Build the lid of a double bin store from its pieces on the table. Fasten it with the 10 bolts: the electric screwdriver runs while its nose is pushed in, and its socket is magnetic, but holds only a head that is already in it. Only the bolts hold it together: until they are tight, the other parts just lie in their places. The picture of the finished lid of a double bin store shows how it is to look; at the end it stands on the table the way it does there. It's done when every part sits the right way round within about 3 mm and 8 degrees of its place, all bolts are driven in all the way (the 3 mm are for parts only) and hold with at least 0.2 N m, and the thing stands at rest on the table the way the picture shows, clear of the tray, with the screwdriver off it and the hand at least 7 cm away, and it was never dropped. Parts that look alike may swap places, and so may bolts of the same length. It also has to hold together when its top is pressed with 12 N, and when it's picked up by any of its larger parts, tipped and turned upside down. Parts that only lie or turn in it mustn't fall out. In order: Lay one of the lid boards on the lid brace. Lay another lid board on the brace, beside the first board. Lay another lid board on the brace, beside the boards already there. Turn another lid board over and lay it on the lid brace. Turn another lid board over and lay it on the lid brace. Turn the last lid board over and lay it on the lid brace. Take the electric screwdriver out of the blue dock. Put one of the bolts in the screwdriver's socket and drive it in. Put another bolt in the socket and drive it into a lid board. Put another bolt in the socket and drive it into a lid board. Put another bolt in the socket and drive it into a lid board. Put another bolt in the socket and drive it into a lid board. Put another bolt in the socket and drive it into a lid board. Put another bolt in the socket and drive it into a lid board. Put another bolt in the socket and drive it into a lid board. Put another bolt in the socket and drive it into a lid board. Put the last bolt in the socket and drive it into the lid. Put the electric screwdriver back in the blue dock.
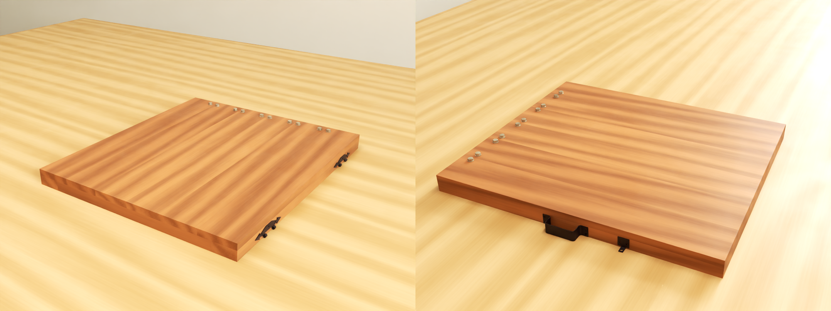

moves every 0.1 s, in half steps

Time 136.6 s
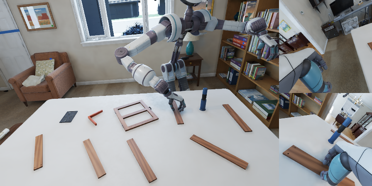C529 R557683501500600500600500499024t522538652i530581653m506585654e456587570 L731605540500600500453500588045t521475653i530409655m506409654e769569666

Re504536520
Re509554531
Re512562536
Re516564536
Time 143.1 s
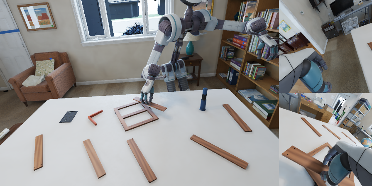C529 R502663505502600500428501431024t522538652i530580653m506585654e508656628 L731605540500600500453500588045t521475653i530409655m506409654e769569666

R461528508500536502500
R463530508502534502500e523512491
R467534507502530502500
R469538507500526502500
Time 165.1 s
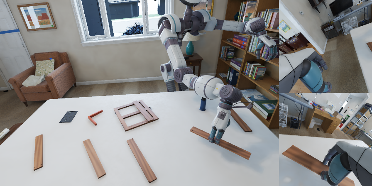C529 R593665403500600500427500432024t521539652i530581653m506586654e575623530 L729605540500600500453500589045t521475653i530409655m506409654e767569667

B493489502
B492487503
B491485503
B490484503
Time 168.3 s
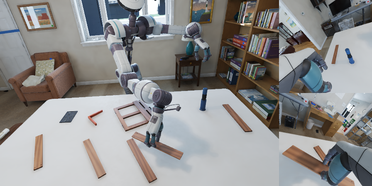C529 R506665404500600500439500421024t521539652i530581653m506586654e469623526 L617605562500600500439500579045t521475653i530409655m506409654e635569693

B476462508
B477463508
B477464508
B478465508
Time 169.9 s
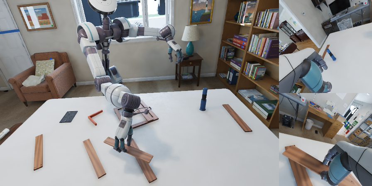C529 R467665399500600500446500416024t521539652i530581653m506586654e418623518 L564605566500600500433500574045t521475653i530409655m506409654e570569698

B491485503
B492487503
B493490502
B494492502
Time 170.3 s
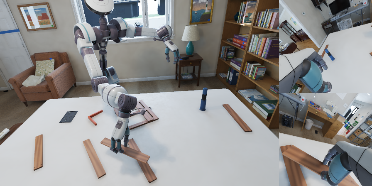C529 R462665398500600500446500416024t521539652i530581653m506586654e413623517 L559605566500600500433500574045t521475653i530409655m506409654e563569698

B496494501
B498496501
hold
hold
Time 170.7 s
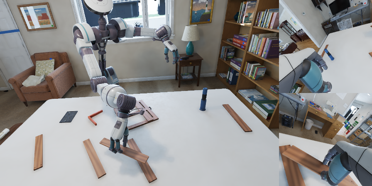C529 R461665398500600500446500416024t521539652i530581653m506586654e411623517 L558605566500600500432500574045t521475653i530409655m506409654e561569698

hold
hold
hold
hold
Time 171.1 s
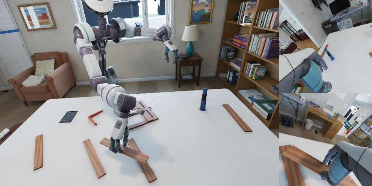C529 R462665398500600500446500416024t521539652i530581653m506586654e411623517 L558605566500600500432500574045t521475653i530409655m506409654e561569698

hold
hold
hold
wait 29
R501498506
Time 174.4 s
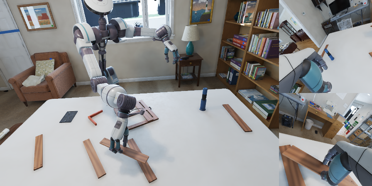C529 R462665398500600500446500416024t521539652i530581653m506586654e411623517 L558605566500600500432500574045t521475653i530409655m506409654e561569698

R503496514500498500500
R505494523500494500500
R507494531500490500500
R507494542500482500500
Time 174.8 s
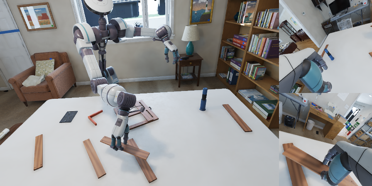C529 R463664403500600500450500413024t521539652i530581653m506586654e410627520 L558605566500600500432500574045t521475653i530409655m506409654e561569698

R506496550500476500500
R506494550500470500500
R508494549502464500500
R509496551502462500500
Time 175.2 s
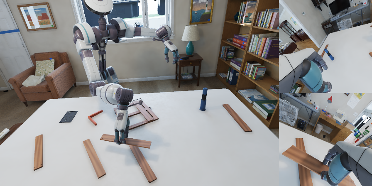C529 R464663414500600500470500405024t521539652i530581653m506586654e402637527 L558605566500600500432500574045t521475653i530409655m506409654e561569698

R509498551502462498500
R509498551500464498500
R506498550500464500500
R506498550502462500500
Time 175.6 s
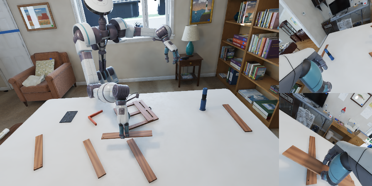C529 R466662425500600499498499400024t521539652i530581653m506586654e393645534 L558605566500600500432500574045t521475653i530409655m506409654e561569698

R508498549502462500500
R511498551502462498500
R511500551502462498500e453514512
R507500552502462500500
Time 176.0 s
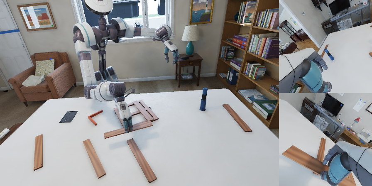C529 R468662436501600499526499403024t521539652i530581653m506586654e384649537 L558605566500600500432500574045t521475653i530409655m506409654e561569698

R506500550502462500500
R508500549502464498500
R508500549502464498500
R509502551502462500500
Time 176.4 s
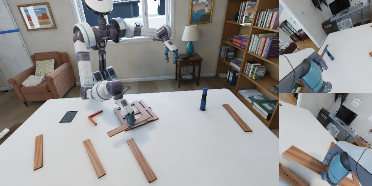C529 R470662448501600499551499414024t521539652i530581653m506586654e375651539 L558605566500600500432500574045t521475653i530409655m506409654e561569698

R510502549502462500500
R508502547502462498500
R508504549502462498500
R507504552502462498500
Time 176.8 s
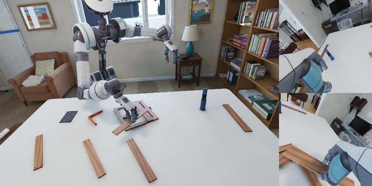C529 R472663459501600499574499432024t521539652i530581653m506586654e367651540 L558605566500600500432500574045t521475653i530409655m506409654e561569698

R508502549502464500500
R508502549502464500500
R508504549502462500500
R508506549502462500500
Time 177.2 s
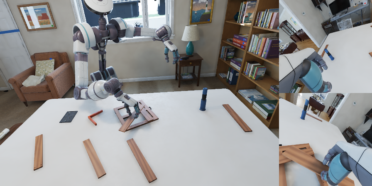C529 R473664470501600500590499456024t521539652i530581653m506586654e362650539 L558605566500600500432500574045t521475653i530409655m506409654e561569698

R508506547502462500500
R508506549502462500500
R508506549502462500500
R508508549502464498500
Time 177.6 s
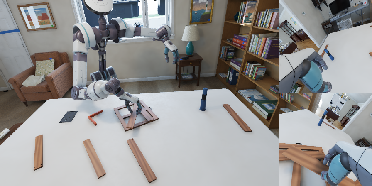C529 R475665481501600500598499483024t521539652i530581653m506586654e358649537 L558605566500600500432500574045t521475653i530409655m506409654e561569698

R508510547502464498500
R508510547502462500500
R510512547502462500500e507496492
R510516547502464500500
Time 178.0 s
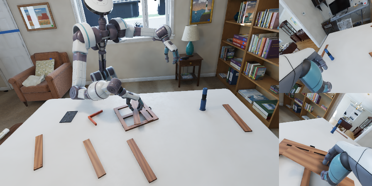C529 R477667492502600500599498510024t521539652i530581653m506586654e357648536 L558605566500600500432500574045t521475653i530409655m506409654e561569698

R510518547502464500500
R509520543502468500500
R506524540502474500500
R505526532500480500500
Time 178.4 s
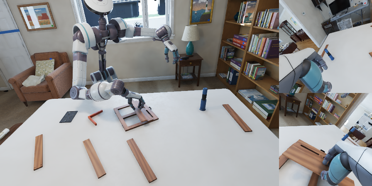C529 R479672502502600501594497534024t521539652i530581653m506586654e358648535 L558605566500600500432500574045t521475653i530409655m506409654e561569698

R505524523500486500500
R503518514
R502512508
hold
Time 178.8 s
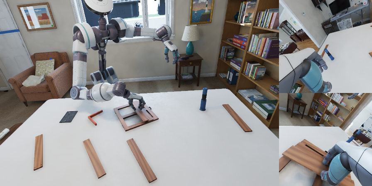C529 R479676505502600501592497539024t521539652i530581653m506586654e358649536 L558605566500600500432500574045t521475653i530409655m506409654e561569698

R500502500
hold
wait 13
R498500500
R495500497
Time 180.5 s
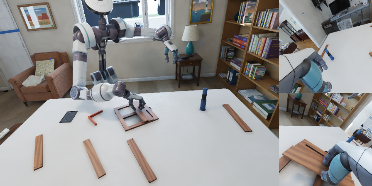C529 R479676505502600501592497539024t521539652i530581653m506586654e358649537 L558605566500600500432500574045t521475653i530409655m506409654e561569698

R493500495500502498500
R491500496499504496500
R491500496
hold
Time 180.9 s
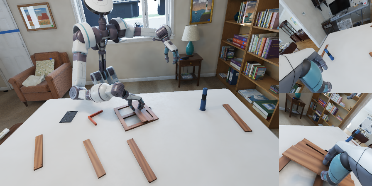C529 R478677504504600501593496538024t521539652i530581653m506586654e355649537 L558605566500600500432500574045t521475653i530409655m506409654e561569698

hold
hold
hold
hold
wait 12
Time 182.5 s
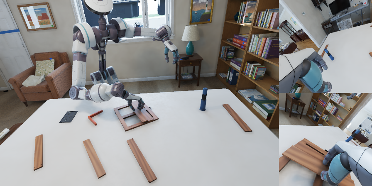C529 R478677504504600501593496538024t521539652i530581653m506586654e355649537 L558605566500600500432500574045t521475653i530409655m506409654e561569698

R500500500500502500500
R500504500
R500508500
R500510500
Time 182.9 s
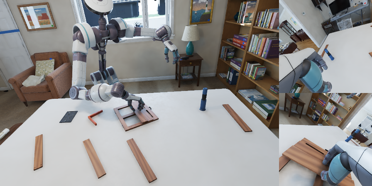C529 R478678504504600501593496537024t521539652i530581653m506586654e355649538 L558605566500600500432500574045t521475653i530409655m506409654e561569698

R500508500
R500506500t503521493i499487496m501492497
R500504500t502509497i499495498m500495498
Rt500495501i500503501m501500500
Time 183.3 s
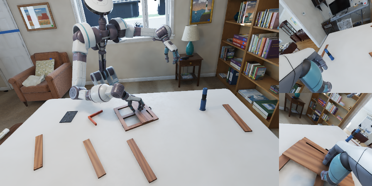C529 R478679504504600501593496537024t521538652i530581653m506586654e355649538 L558605566500600500432500574045t521475653i530409655m506409654e561569698

Rt500490501i500506501m500502500
Rt500489502i500507502
Rt500489502i500504501
Rt500496500i500501500
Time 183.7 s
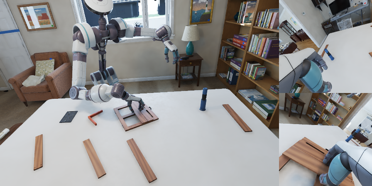C529 R478679504504600501593496537040t521527654i530587655m506588654e355649538 L558605566500600500432500574045t521475653i530409655m506409654e561569698

Rt500501500
Rt500500499i500503500m500502501
Rt500498500i500505500m500504500
Ri500505500
hold
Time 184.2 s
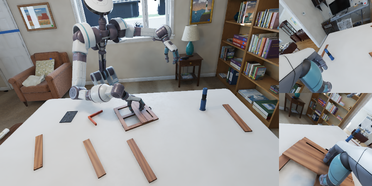C529 R478679504504600501593496537045t521526653i530592655m506591654e355649538 L558605566500600500432500574045t521475653i530409655m506409654e561569698

R500500498503498493500i500501500
R497500497507492484500i500499500
R497500497506492482500
R502500498
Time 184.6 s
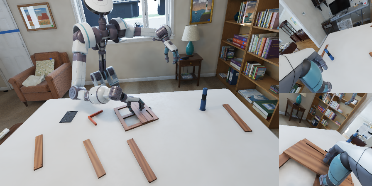C529 R478679504513599505590486540046t521525653i530591655m506592654e353650540 L558605566500600500432500574045t521475653i530409655m506409654e561569698

R507500503
R509500504
R507500503
R505500503
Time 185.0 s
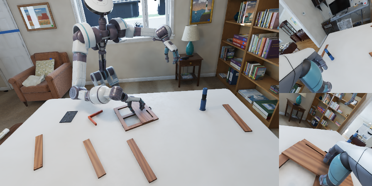C529 R479679504513599505590486540046t521525653i530591655m506592654e354650540 L558605566500600500432500574045t521475653i530409655m506409654e561569698

R504500501
hold
R500498500
R496496499
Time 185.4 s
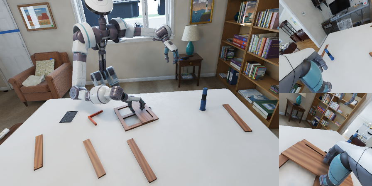C529 R479679504513599505590486540046t521525653i530591655m506592654e354650540 L558605566500600500432500574045t521475653i530409655m506409654e561569698

R495490497
R498482498e502500500
R500482500
hold
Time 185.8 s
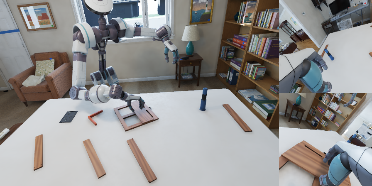C529 R479676504514599505590486540046t521525653i530591655m506592654e354650540 L558605566500600500432500574045t521475653i530409655m506409654e561569698

hold
hold
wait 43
R500496498
R499490496
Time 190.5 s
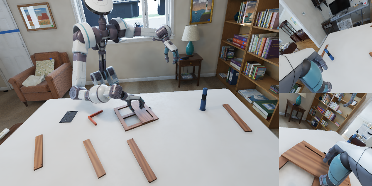C529 R479675504513599505590486540046t521525653i530591655m506592654e354650539 L558605566500600500432500574045t521475653i530409655m506409654e561569698

R498482492500504500500
R499476484500508500500
R499468476500514500500
R499462467500522500500
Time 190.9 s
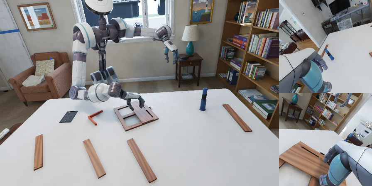C529 R479670501514599504593486535046t521525653i530591655m506592654e354649538 L558605566500600500432500574045t521475653i530409655m506409654e561569698

R496462460500528502500
R494466454500532502500
R496470450498534502500
R495474448498536502500e509504504
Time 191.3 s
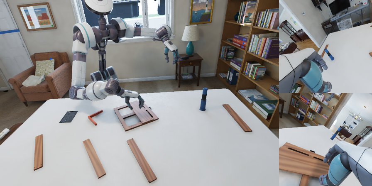C529 R478663491513599501598487512046t521525653i530591655m506592654e354648536 L558605566500600500432500574045t521475653i530409655m506409654e561569698

R497476446498538500500
R497480446498536500500
R494480444498536502500
R494482442498536502500
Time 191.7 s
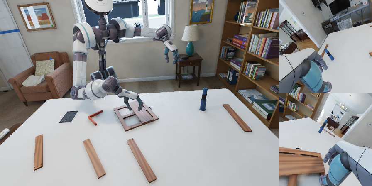C529 R477658478512599498598488485046t521525653i530591655m506592654e357649537 L558605566500600500432500574045t521475653i530409655m506409654e561569698

R492484442498536502500
R492486442500536502500
R492488442500538502500
R492490444498538502500
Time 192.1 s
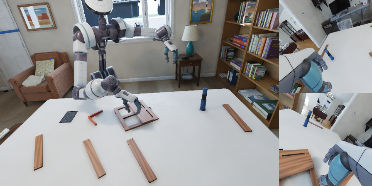C529 R475655466509599496590490458046t521525653i530591655m506592654e361649536 L558605566500600500432500574045t521475653i530409655m506409654e561569698

R490488445498536502500
R488488443498536502500
R488492441498536502500e535500499
R488492441498536502500
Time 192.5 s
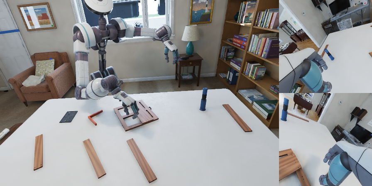C529 R472652453507600494576491435046t521525653i530591655m506592654e368649535 L558605566500600500432500574045t521475653i530409655m506409654e561569698

R486492442500536502500
R482494443500536502500
R480496445498536502500
R478498445498538502500
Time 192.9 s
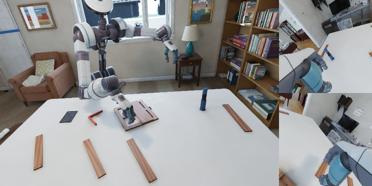C529 R469651440505600494556492417046t521525653i530591655m506592654e374647534 L558605566500600500432500574045t521475653i530409655m506409654e561569698

R478498445500538502500
R476498446500536502500
R474498446500536502500
R469500449500536502500
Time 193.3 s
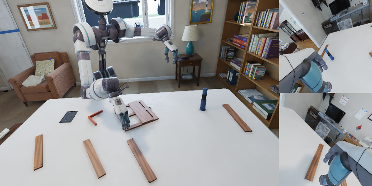C529 R463650428503600495531494405046t521525653i530591655m506592654e381645531 L558605566500600500432500574045t521475653i530409655m506409654e561569698

R465502452500536502500
R463502453500536502500
R460504455500536502500
R459506460500536502500
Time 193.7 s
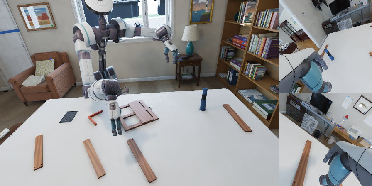C529 R455650418501600495504495400046t521525653i530591655m506592654e386642529 L558605566500600500432500574045t521475653i530409655m506409654e561569698

R456510464500536502500
R452510467500536502500
R451512470500536502500
R449516472502536502500
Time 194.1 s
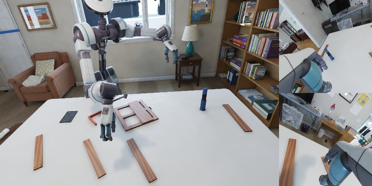C529 R445652411500600496477496403046t521525653i530591655m506592654e389640527 L558605566500600500432500574045t521475653i530409655m506409654e561569698

R448520476502536502500
R447522481500538502500
R448524486500536502500
R447526491502536502500
